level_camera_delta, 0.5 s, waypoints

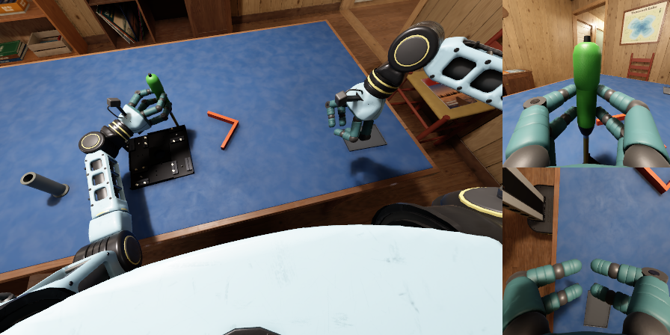R 224 418 312, -25 97 -8, -33 0 95, 9, tips 19 -13 109, 19 13 109, -19 13 109, -19 -13 109. L -280 444 458, 61 -4 79, 79 0 -61, 22, tips 19 19 130, 19 -19 130, -19 -19 130, -19 19 131. Base. Camera 1370, 0 90 44, 100 0 0

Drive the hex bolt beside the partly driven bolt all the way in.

R500500501500500500499t500500500i500499500m500500500r500500500 L500507501500500500485t499473487i499540473m499540474r499458472 B500500500
